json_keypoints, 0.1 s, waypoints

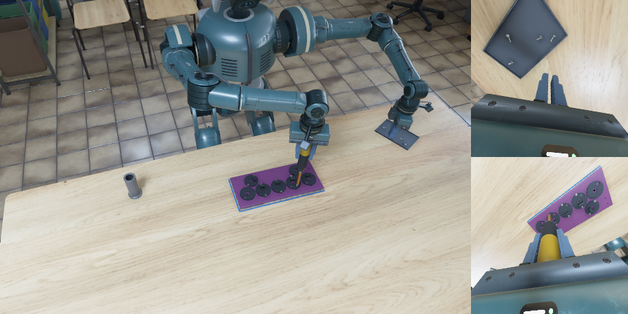R 475 72 206, 0 1 -100, -42 -91 -1, 30. L 374 515 60, 1 -6 -100, 88 -48 4, 7. Base. Camera 1074 -352 1031, -61 20 -77, 31 95 1
{"right": {"points": [475.2, 70.5, 325.7, 485.1, 94.1, 205.9, 464.5, 49.0, 205.6]}, "left": {"points": [372.1, 521.9, 179.4, 385.8, 508.6, 60.1, 362.0, 521.5, 59.0]}, "base": [0.0, 0.0, 0.000]}

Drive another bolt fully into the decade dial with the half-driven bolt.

{"right": {"points": [474.9, 70.5, 326.8, 478.7, 80.7, 206.8, 470.4, 62.5, 206.7]}, "left": {"points": [369.3, 541.0, 174.6, 379.4, 526.9, 55.0, 360.7, 548.4, 54.3]}, "base": [-0.3, 0.3, 0.000]}
